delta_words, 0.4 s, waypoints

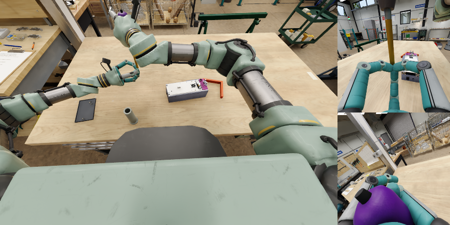R -195 203 515, -55 1 84, 39 89 24, 11, tips 0 3 136, -14 -8 57, 19 -12 85. L -146 377 452, 90 -1 45, 39 -45 -80, 0, tips 0 7 131, 5 -6 132, -9 -3 132. Base. Camera 568, 0 87 49, 100 0 0

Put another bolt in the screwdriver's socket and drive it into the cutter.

R up 2 near 3 tipaway 0 close 11t500503499i527520464m459514436 L up 1 tipaway 0 close 1t500499500i498504497m506502497 B500500500
